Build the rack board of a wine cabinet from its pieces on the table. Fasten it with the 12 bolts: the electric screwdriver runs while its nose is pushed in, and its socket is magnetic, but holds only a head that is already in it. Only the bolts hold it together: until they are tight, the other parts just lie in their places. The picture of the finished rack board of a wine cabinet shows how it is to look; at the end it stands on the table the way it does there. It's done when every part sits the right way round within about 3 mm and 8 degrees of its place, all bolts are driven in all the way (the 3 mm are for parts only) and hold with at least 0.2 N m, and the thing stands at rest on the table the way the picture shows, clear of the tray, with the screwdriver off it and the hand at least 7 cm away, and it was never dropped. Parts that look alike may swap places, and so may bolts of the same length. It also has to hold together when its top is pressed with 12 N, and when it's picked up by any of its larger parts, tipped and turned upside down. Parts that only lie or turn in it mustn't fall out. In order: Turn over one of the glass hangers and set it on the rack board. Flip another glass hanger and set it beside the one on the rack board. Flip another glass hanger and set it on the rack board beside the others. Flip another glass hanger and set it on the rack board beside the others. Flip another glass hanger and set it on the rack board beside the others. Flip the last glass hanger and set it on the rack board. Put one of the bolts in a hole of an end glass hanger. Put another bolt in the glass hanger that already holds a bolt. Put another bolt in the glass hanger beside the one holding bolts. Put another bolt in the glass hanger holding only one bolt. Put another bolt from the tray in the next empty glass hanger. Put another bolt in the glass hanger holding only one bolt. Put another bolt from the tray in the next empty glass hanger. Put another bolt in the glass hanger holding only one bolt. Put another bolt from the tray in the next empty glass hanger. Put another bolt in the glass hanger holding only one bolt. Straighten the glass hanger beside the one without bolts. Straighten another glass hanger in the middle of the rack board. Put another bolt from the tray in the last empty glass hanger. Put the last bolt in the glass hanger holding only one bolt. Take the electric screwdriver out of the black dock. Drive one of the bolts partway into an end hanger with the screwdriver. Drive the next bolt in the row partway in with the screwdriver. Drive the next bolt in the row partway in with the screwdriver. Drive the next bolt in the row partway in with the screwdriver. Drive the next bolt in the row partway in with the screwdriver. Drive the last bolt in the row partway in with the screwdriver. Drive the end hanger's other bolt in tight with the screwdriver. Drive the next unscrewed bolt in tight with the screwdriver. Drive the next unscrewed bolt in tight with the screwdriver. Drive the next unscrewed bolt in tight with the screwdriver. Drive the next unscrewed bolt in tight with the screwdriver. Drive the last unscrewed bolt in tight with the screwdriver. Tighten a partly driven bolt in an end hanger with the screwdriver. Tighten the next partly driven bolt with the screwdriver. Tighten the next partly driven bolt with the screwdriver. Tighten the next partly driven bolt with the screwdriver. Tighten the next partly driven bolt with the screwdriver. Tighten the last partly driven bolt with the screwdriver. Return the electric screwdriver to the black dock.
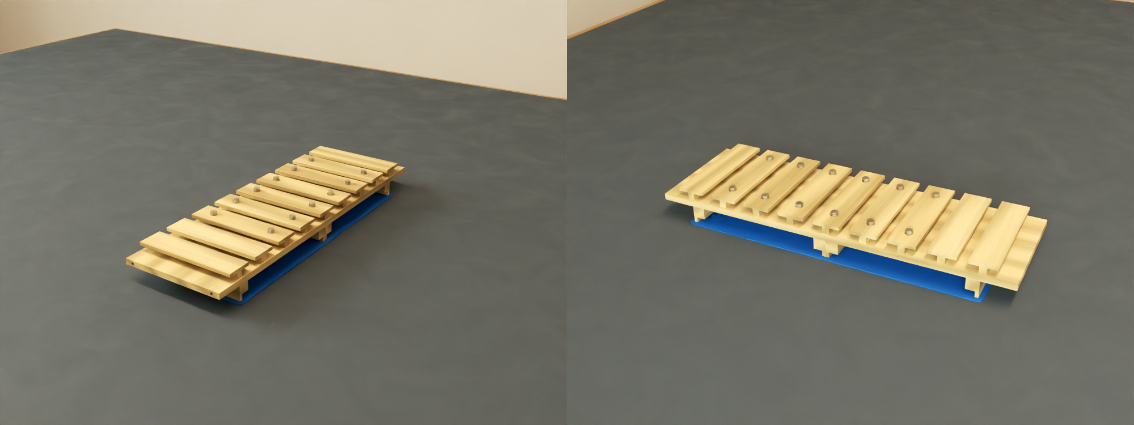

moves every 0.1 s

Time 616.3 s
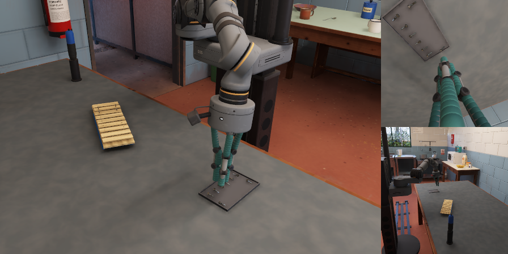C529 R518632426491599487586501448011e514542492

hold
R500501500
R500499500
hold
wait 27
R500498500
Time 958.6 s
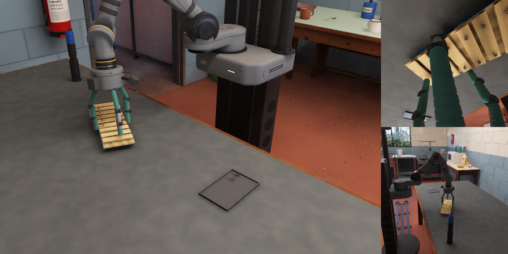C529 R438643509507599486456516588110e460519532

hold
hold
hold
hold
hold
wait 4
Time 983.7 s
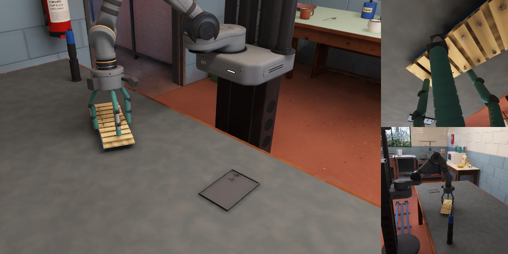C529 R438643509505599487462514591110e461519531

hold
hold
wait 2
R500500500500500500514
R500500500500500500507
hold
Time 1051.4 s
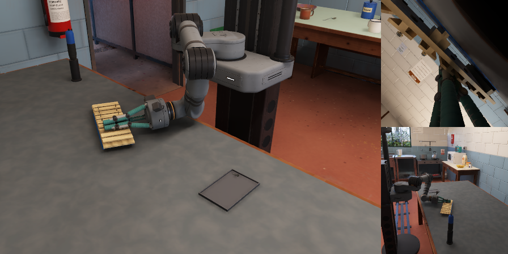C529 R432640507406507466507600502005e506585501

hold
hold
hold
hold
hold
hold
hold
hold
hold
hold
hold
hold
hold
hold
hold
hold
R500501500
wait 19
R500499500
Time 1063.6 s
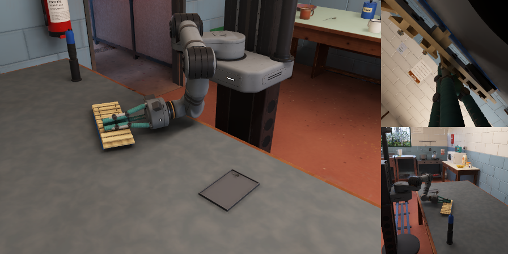C529 R432639507406508466507600502012e506584501

R501491500501504497503
R502491499501508494503
R503492498502513490496
R504494498502517486500
R504496498502520483500
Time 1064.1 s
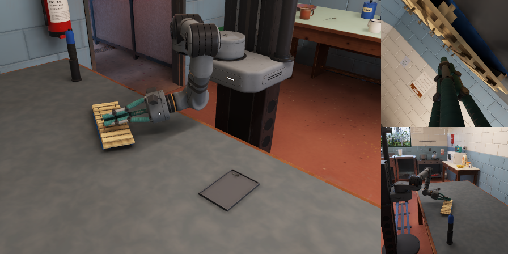C529 R433635507404522483522598502010e507564498

R504498498501522481500
R504499498499522481500
R504499498497522482500
R504498498496522482500
R504499497494521482500
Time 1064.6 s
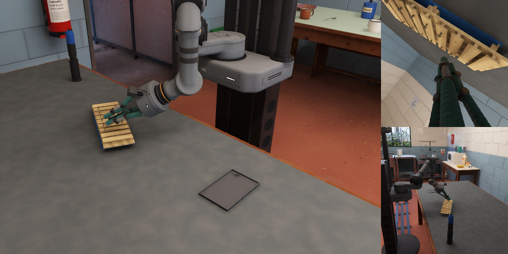C529 R435634506415551516549586487010e497536502

R504500498493521483500
R503499499491521483500
R503499499490521484500
R503499499489521485500
R503500499488522486500
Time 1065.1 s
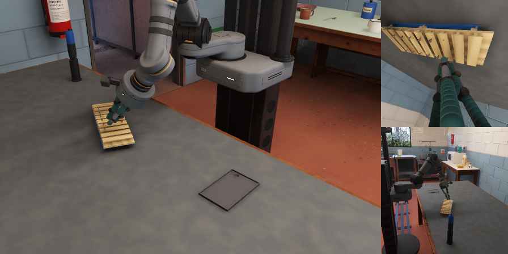C529 R437634505449579534561561449010e485526510

R503500499488524489500
R503500499488526491500
R503500499490529494500
R503500500492533496500
R503500500493535498500
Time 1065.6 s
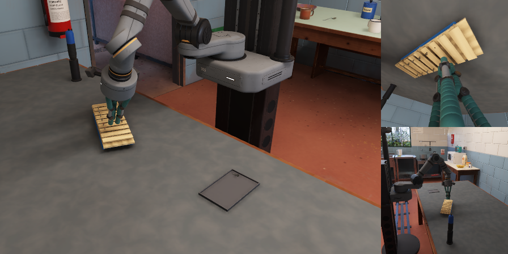C529 R439633504480592535532540414010e476525516

R503500500494537499500
R503500500494537500500
R503500500494537501500
R503500501495536502500
R503501501495536502500
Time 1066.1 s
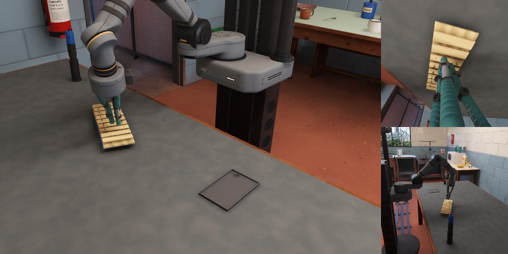C529 R441633504502595530468529410010e469527518

R503501500495537503500
R502500500495536504500
R503499500496536505500
R503499500497536505500
R504499500498536505500
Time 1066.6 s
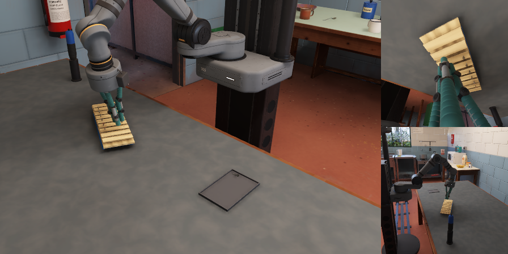C529 R442633504510598518416518449010e467525524

R504499500498537505500
R504499500499537505500
R504500500500536506500
R504500500501536506500
R504499500501537505500
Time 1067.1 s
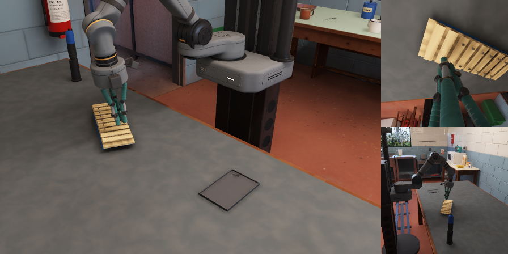C529 R444633504509599510401508514010e470521527

R504499500502534505500
R503500500503530504500
R503501498502523503500
R502501499502516502500
R501500500501508501500
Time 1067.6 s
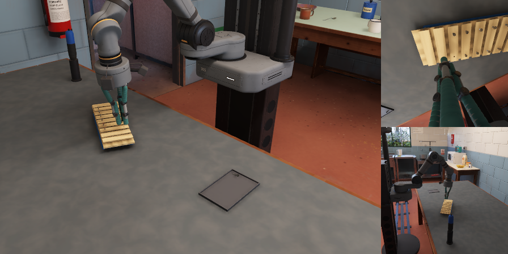C529 R446633504507599509420500560010e472519526

R500500500500503500500
hold
hold
hold
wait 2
R500498500e498497502
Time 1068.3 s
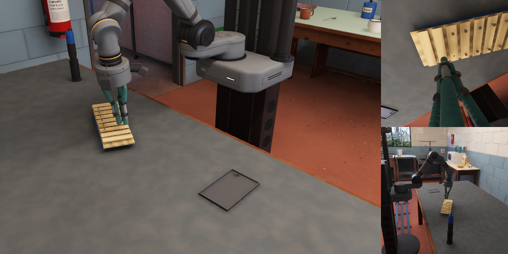C529 R446633504507599509421500562010e472519526

R500492500e498491502
R500484501e499484501
R500477500e500477500
R500472500e499472500
R500471500e499469499
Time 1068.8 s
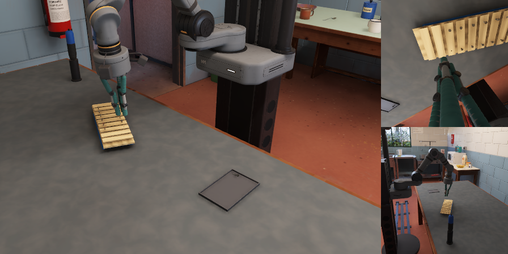C529 R446624504507599509421500562010e472510527

R500472500e498469498
R500475500e497470498
R500481500e496475497
R500489500e496483497
hold
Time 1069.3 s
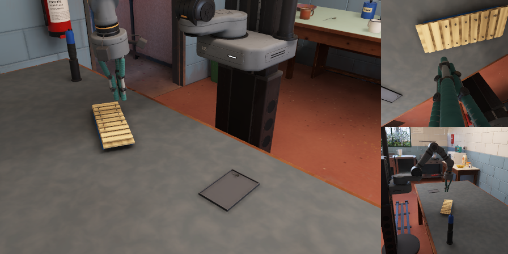C529 R446612504507599509421500562010e472498527

hold
hold
hold
hold
hold
hold
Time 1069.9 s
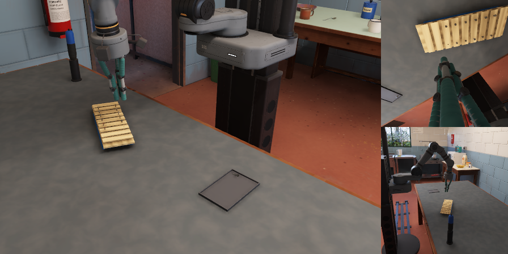C529 R446612504507599509421500562010e472498527

R503500499
R508502496
R516504491
R524506486
R532509481
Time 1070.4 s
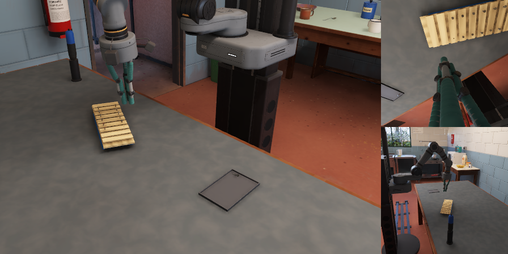C529 R454614499507599509421500562010e475498524

R537511478
R540512477
R541512478
R541510478
R542508477
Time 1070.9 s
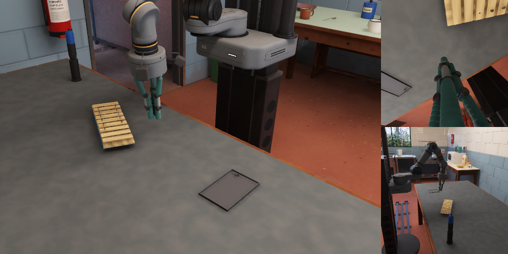C529 R475620487507599509421500562010e486499512

R541507476500500500500
R541509476
R540509477
R540509478
R539509479
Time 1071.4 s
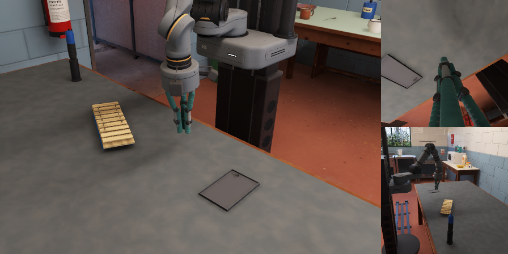C529 R497625475506599510421499562010e500502501

R539511479
R540511479
R541509478
R541507477
R541507476
